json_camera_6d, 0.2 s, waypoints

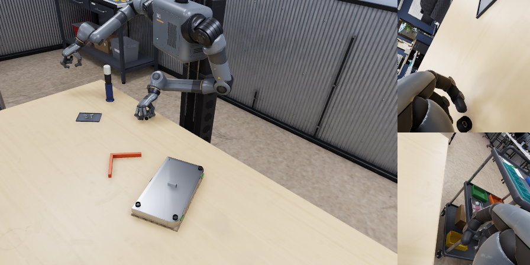R -722 -372 1661, -9 81 58, -90 18 -39, 15, tips 17 25 107, 26 68 109, 6 43 75, -13 41 67. L -272 -68 1522, 11 96 27, 67 -28 69, 16, tips 17 -24 108, 26 -68 109, 6 -44 75, -13 -40 67. Base. Camera 848, 9 -81 -57
{"right": {"position": [-0.722, -0.372, 1.661], "rotation": [0.418, 0.555, -0.719, -0.904, 0.176, -0.390], "gripper": 0.015, "thumb": [0.017, 0.025, 0.107], "index": [0.026, 0.068, 0.109], "middle": [0.006, 0.043, 0.075], "ring": [-0.013, 0.041, 0.067]}, "left": {"position": [-0.272, -0.068, 1.522], "rotation": [-0.731, -0.110, 0.673, 0.673, -0.275, 0.687], "gripper": 0.016, "thumb": [0.017, -0.024, 0.108], "index": [0.026, -0.068, 0.109], "middle": [0.006, -0.044, 0.075], "ring": [-0.013, -0.040, 0.067]}, "base": [0.000, 0.000, 0.000]}

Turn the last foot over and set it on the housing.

{"right": {"position": [-0.722, -0.372, 1.661], "rotation": [0.424, 0.554, -0.717, -0.901, 0.173, -0.398], "gripper": 0.015, "thumb": [0.017, 0.024, 0.107], "index": [0.026, 0.068, 0.109], "middle": [0.006, 0.043, 0.075], "ring": [-0.013, 0.040, 0.066]}, "left": {"position": [-0.271, -0.069, 1.521], "rotation": [-0.704, 0.042, 0.709, 0.681, -0.242, 0.691], "gripper": 0.016, "thumb": [0.017, -0.024, 0.108], "index": [0.026, -0.068, 0.109], "middle": [0.006, -0.044, 0.074], "ring": [-0.013, -0.040, 0.067]}, "base": [0.000, 0.000, 0.001]}
